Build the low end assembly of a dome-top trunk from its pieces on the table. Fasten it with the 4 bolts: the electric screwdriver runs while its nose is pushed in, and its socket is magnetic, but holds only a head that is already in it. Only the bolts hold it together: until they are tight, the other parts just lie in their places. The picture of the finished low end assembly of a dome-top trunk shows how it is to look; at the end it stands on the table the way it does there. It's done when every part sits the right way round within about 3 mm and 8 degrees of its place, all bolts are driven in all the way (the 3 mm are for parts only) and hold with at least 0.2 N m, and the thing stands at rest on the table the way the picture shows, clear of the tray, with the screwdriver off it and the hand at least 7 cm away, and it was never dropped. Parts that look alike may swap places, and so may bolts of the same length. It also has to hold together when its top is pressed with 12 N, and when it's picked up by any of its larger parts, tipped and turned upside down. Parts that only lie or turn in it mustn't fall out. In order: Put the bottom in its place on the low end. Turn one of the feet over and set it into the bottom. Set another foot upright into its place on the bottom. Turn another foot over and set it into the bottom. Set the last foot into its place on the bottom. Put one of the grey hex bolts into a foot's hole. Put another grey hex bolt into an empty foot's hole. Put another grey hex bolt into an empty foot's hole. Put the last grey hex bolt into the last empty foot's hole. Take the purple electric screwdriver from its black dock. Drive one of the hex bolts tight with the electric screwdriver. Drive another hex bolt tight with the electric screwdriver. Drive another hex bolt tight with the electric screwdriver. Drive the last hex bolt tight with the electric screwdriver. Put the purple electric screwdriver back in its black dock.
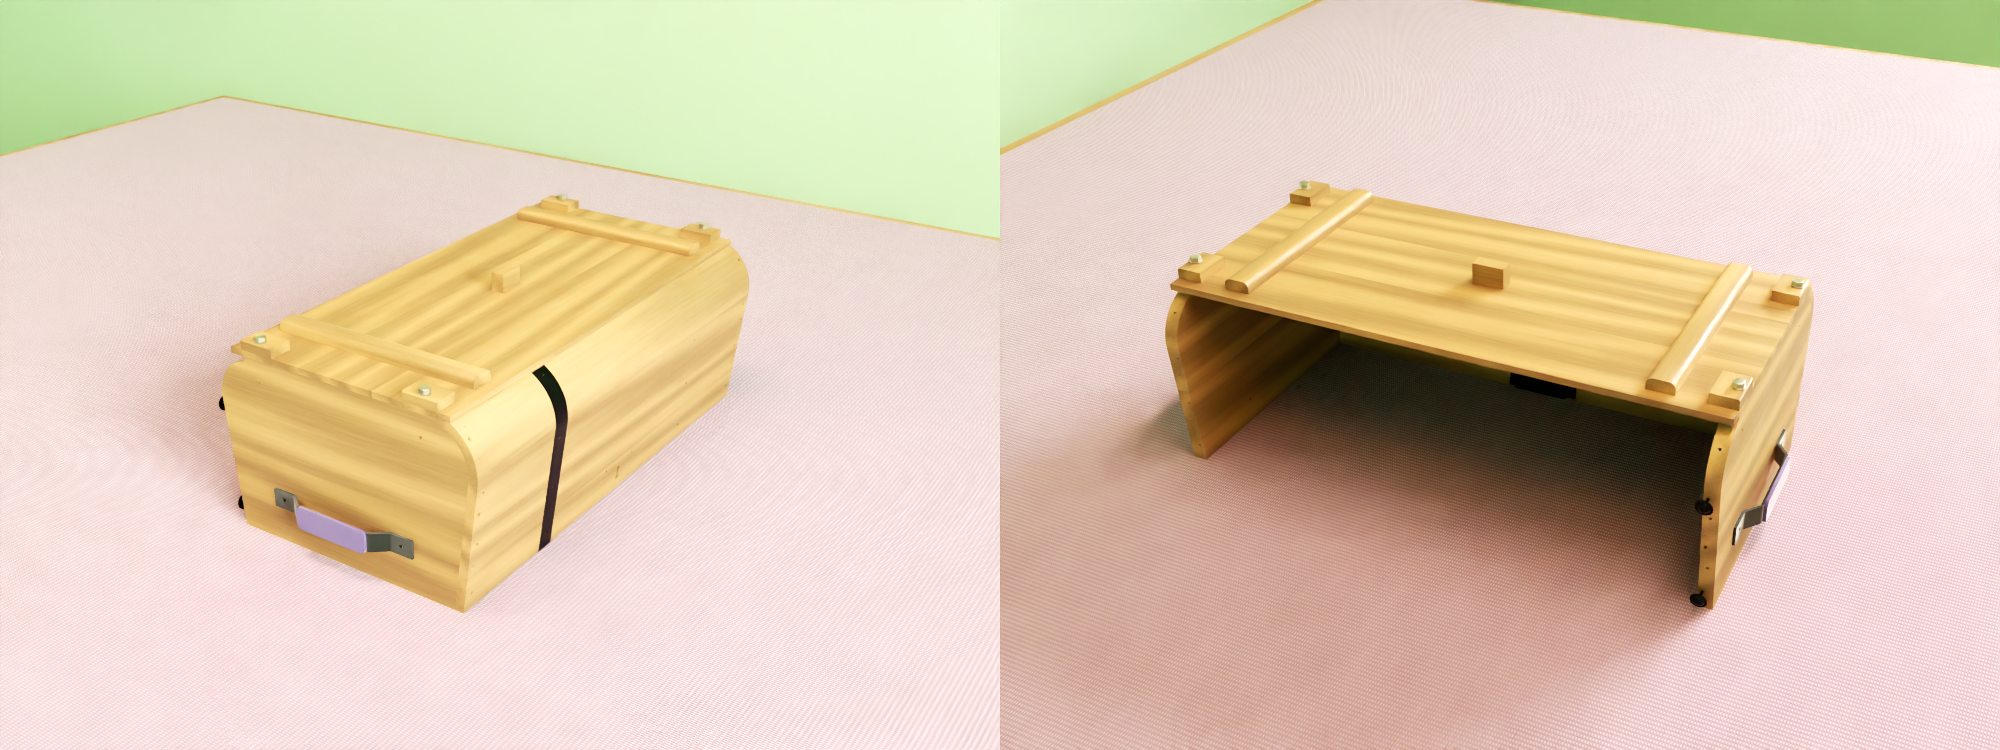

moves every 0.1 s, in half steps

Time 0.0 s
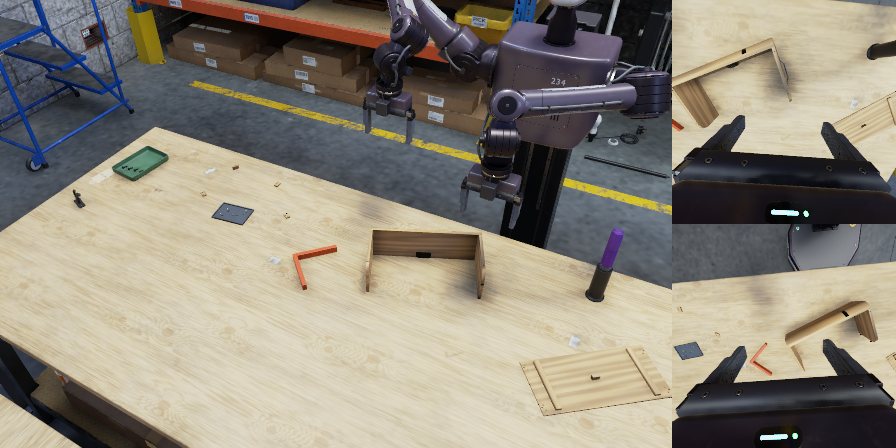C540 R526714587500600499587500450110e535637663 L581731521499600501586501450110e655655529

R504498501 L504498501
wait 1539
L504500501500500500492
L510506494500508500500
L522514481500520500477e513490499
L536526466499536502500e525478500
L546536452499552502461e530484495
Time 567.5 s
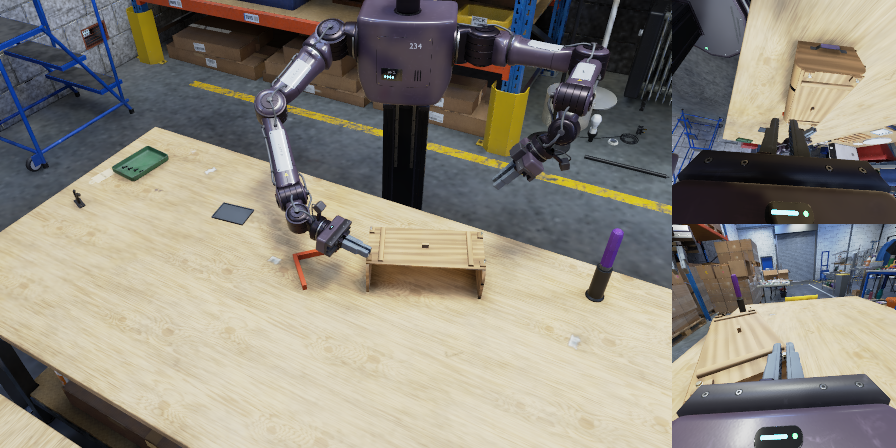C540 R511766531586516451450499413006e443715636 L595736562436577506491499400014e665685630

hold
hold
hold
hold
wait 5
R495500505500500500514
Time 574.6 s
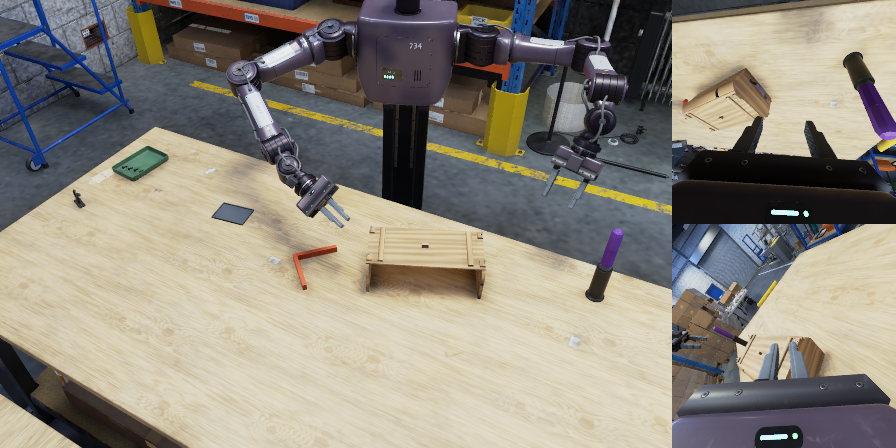C540 R496751544568534435432562461014e421702659 L631738544461586467576509436060e670686641

R456484540551530480500 L571508467508442492500
R456486540549528478500 L567510464508444492500
R456486540551528478500 L565514463509444490500
R456486540551530480500 L562518460509444490500e477492453
R460486543551530480500 L557522455508444492500
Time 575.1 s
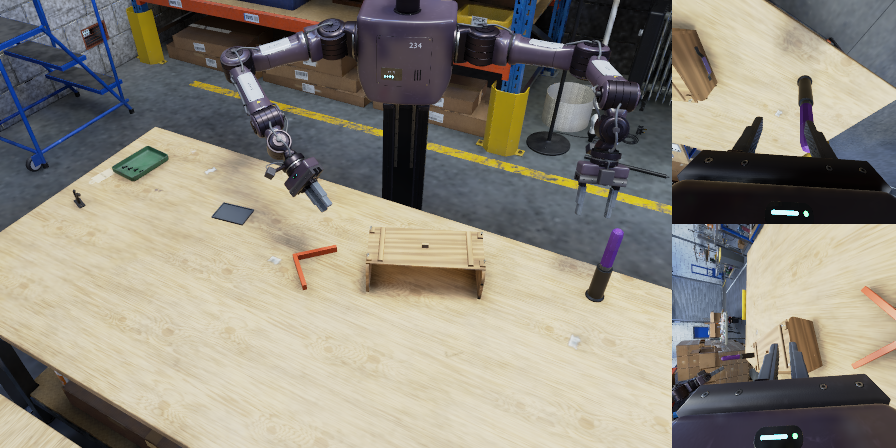C540 R483747556557555439446581521014e417695669 L652742532491592461599506491060e667686633

R461484548551530478500 L550526451508446492500
R462484550551530478500 L538528450508458492500
R463482548551530478500 L523524450503474495500
R463482548551528478500 L512518462501488496500
R462482550551528480500 L508514477501496498500
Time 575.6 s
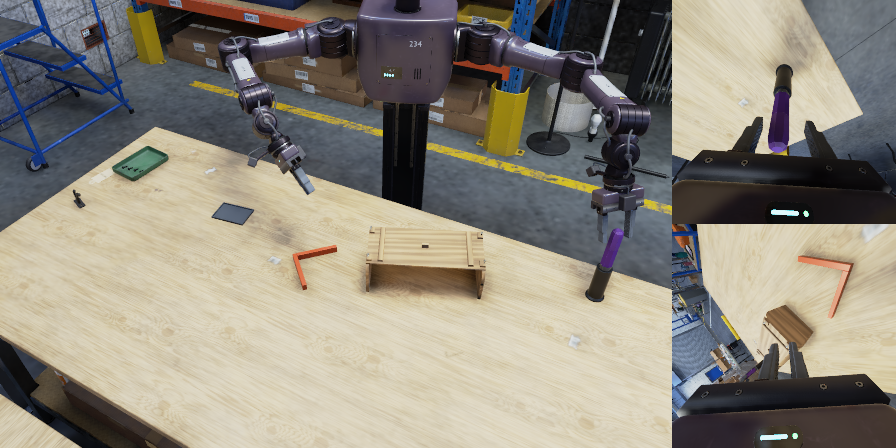C540 R474743567554569451472569567014e415690675 L662749520508594466597501525060e656686617

R462482552551530480500 L503506488
R462482550551530478500 L501502498
R463482548549528478500
R465484549549528478500
R468488545546526481500
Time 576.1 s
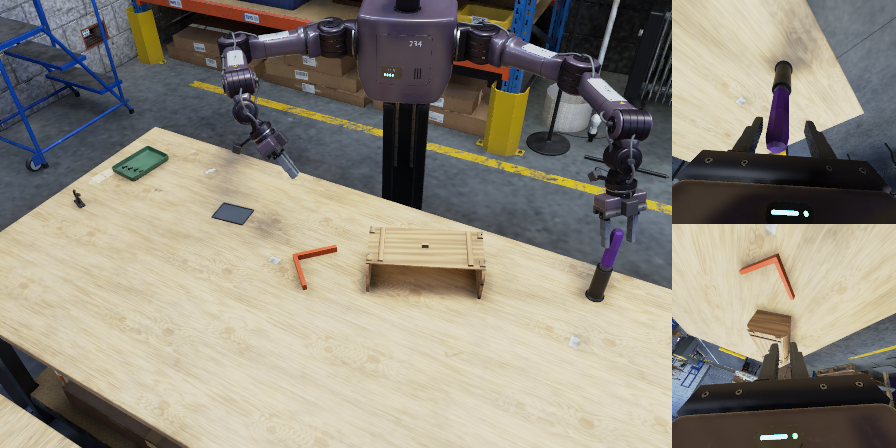C540 R462738582558576473510527596014e415688677 L663751517508594466597501526060e654686615

R472488536539522483500
R481488526530516487500
R489490518521512491500
R495494511512506495500
Re502494492
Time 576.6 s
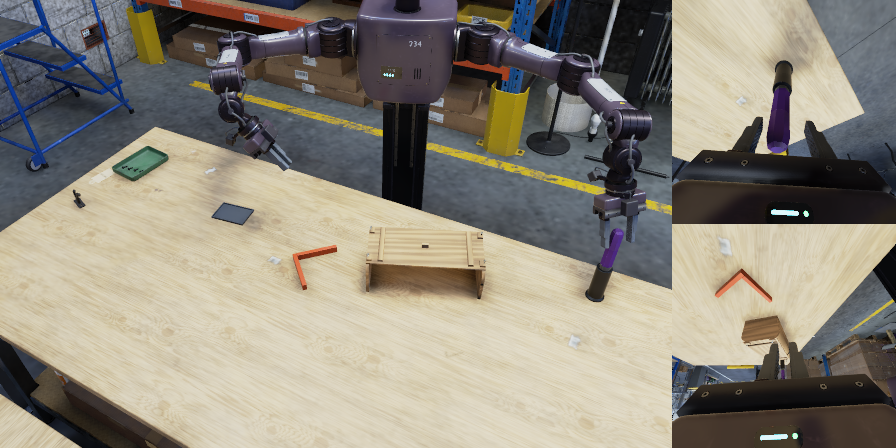C540 R457735588563576483526500597014e415687675 L663751517508594466597500525060e654686615

R499500502 Le493494494
Re502498494
Le493494494
Re502508492
Le493494494
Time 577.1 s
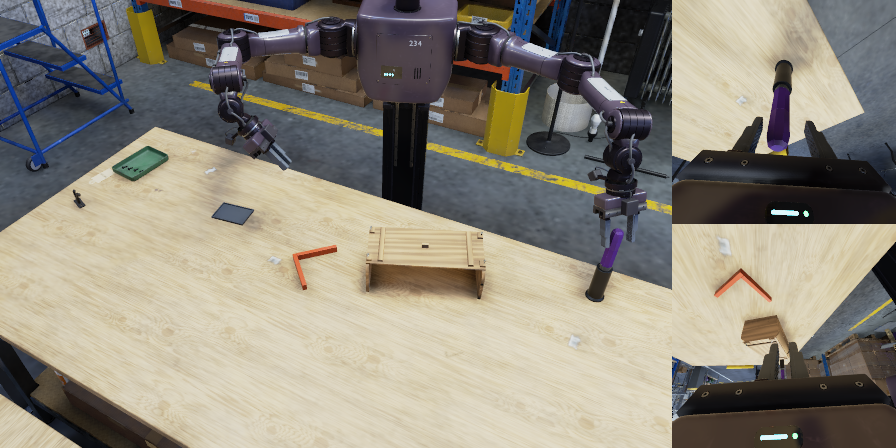C540 R457735588563575483525500597014e415685675 L663751517508594466597501525060e654686615

Re502508494
Le495494495
Re502510492
Le493494494
Re502506494
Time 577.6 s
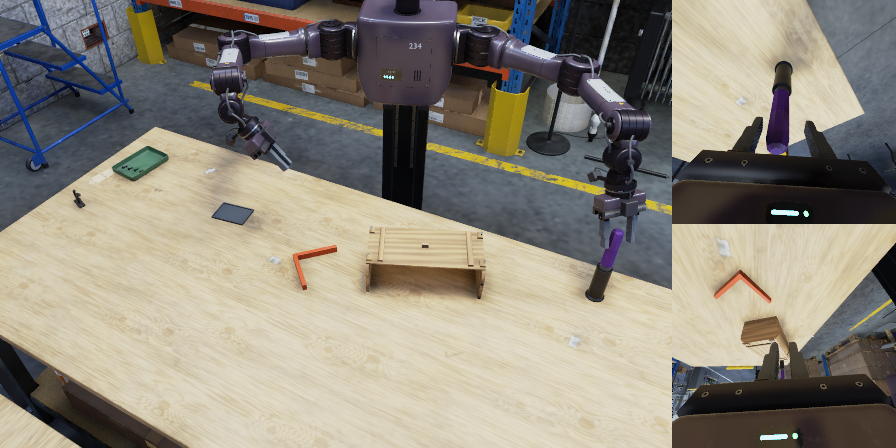C540 R457736588563576484525500597014e415685675 L663751517508594466597500525060e654686615

Le493494494
Re502508492
Le493494494
Re502506492
hold
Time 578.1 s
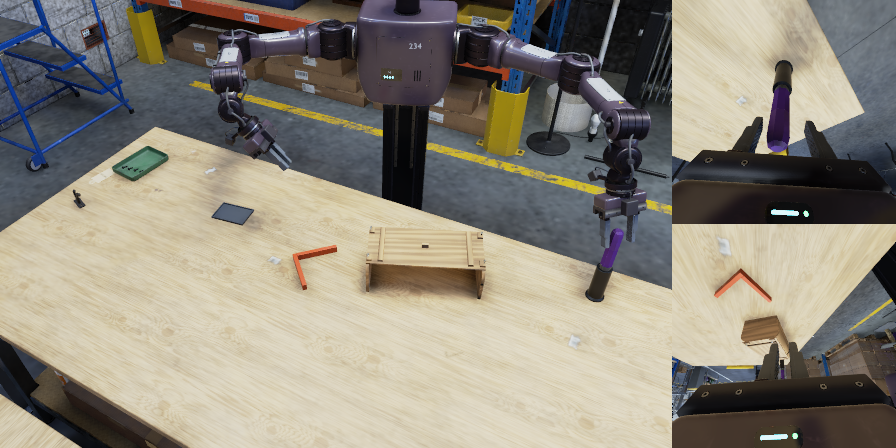C540 R457735588563576483525500597014e415686675 L663751517508594466597501525060e654686615

hold
hold
hold
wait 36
L498502501
L494510498
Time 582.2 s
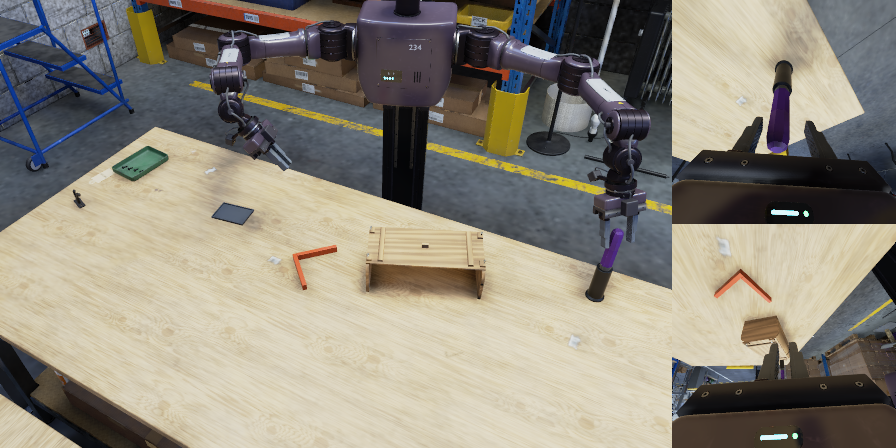C540 R457736588563576484525500597014e415686675 L663751517508594466597501525060e654687615

L490516497
L490516497
L494516498
L499514498
L499510498
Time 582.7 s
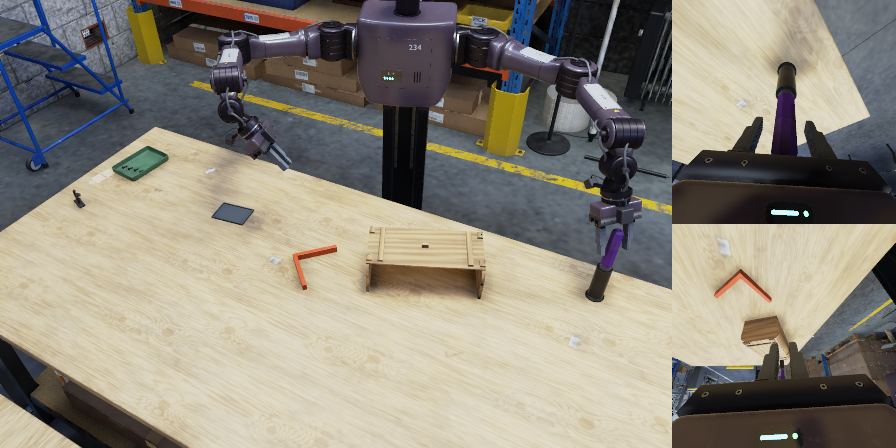C540 R457736588563576484525500597014e415686675 L661756515508594466597500525060e652688614

hold
hold
L499498504500500500460
L499498504500500500460
L499498502500500500460
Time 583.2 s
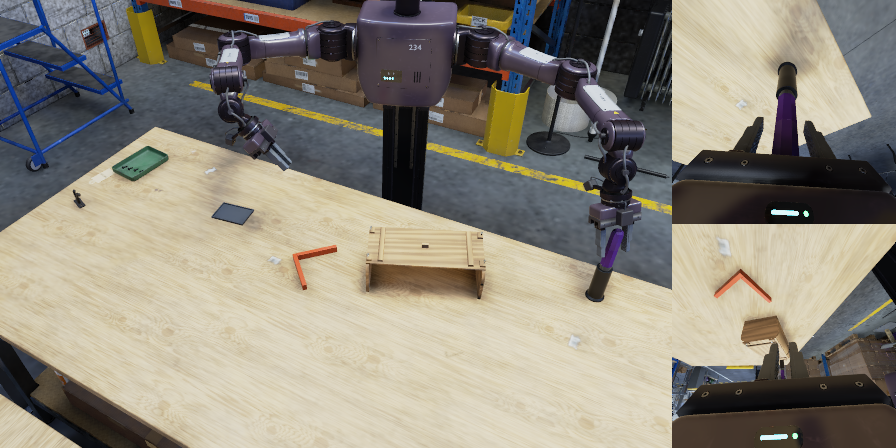C540 R457736588563576483525500597014e415686675 L661757515508594466597501525050e652689613

L499498502498500499460
L499498504498500499460
L499498504500500500471
hold
hold
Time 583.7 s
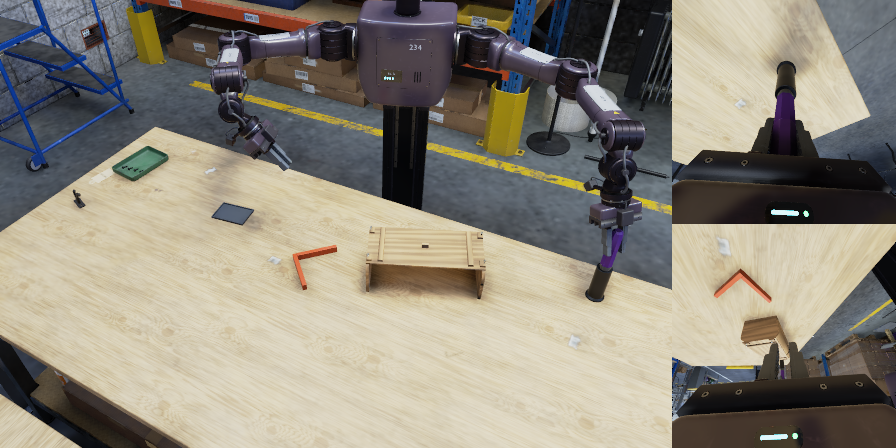C540 R457736588563576484525500597014e415686675 L662757515509594466597500526028e652689614

hold
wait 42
L495492503
L496480501
L497460503
L498442506
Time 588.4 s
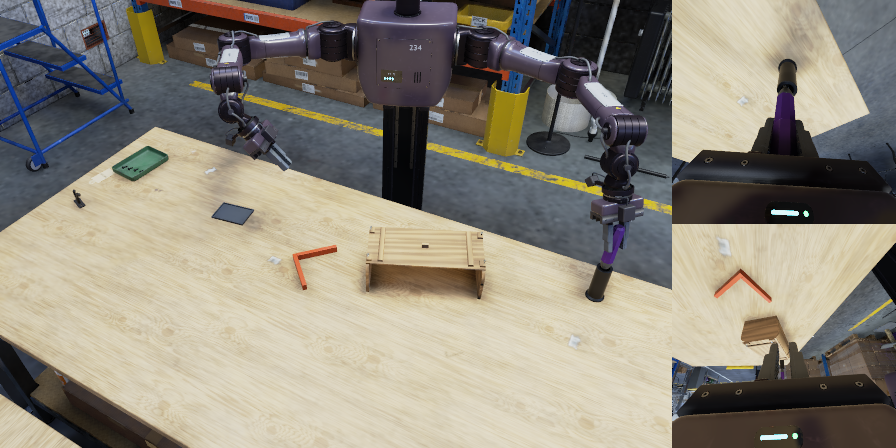C540 R457736588563576484525500597014e415686675 L661753515508594466597500525028e652687613

L499426510
L497410510
L494402507500502500500
L485400500500508500500e472442482
L465412499500516500500e472434489
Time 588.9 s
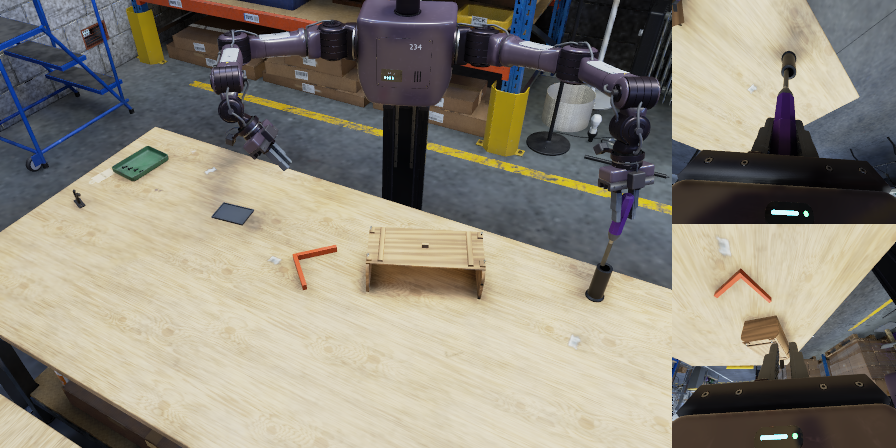C540 R457735588563576483525500597014e415686675 L659727515507594466598501521028e650677612

L434434501498522499500e480448497
L410462505499524498500e485466500
L398480504500526500500e486472498
L396492504500528500500e483472495
L400498505500528500500e481470495
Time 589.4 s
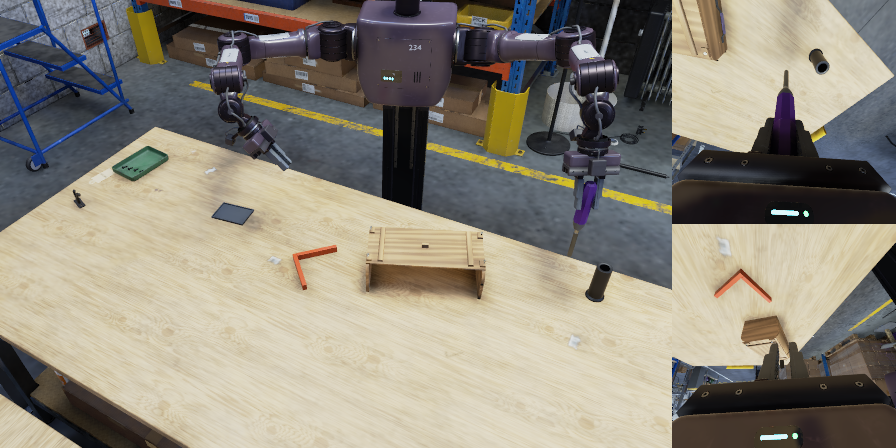C540 R457735588563576483525500597014e415686675 L636720515500593464600500499028e647666613

L401498507500528500500e477474492
L397494506499528502500
L397496506499528502500
L399496507500528500500e464492478
L403496506500526500500
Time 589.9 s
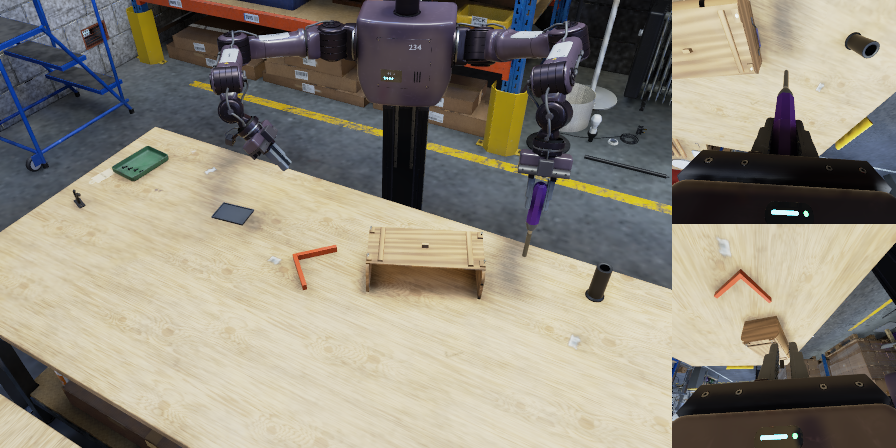C540 R457736588563576484525500597014e415686675 L604720516489594466595500469028e641662610

L401494505500526500500
L405494506498526499500
L419498508499522502500e461494482
L442504508499516502500
L468510504500510500500
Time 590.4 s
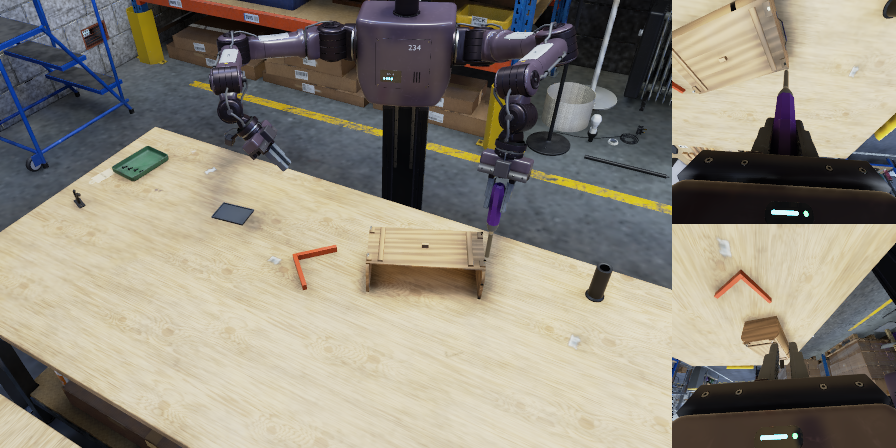C540 R457736588564575484525500597014e415686675 L583721517483593469587500451028e632660605

L487512503500506500500
L499506504
hold
L503498503
hold
hold
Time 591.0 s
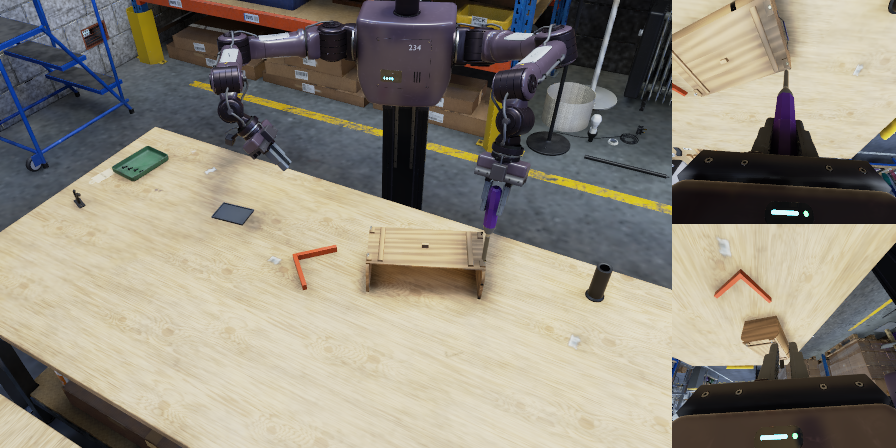C540 R457736588563575483525500597014e415686675 L582723517482593469586500450028e631661605

hold
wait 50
L504498507
L507502514498500501500
L508504517
L510504517
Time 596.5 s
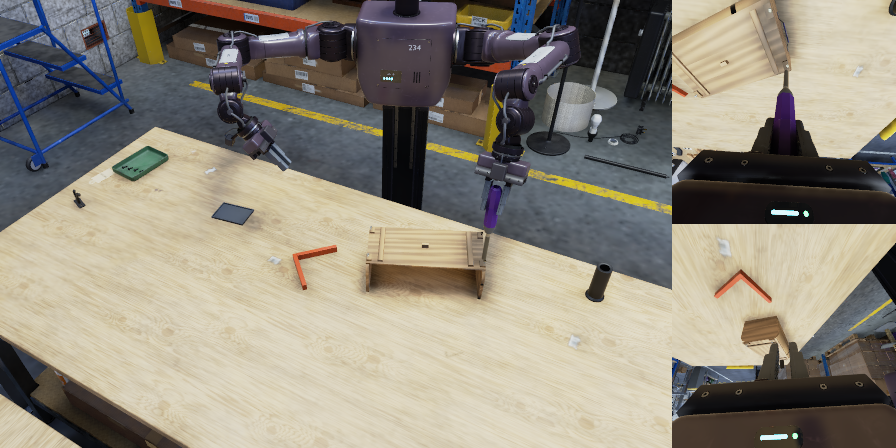C540 R457736588564575484525500597014e415686675 L583724519482593468587500450028e634662606

L507506512
L506508508
L502508507
hold
hold
